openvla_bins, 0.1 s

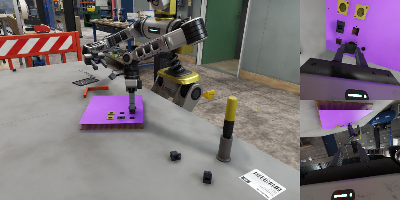R -266 -182 1238, 52 55 -65, 84 -21 50, 43. L -79 25 1013, 0 98 20, -4 -20 98, 33. Base. Camera 485, 0 -92 -39

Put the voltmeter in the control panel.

128 128 128 128 128 128 100 128 129 128 128 128 128 55 128 128 128
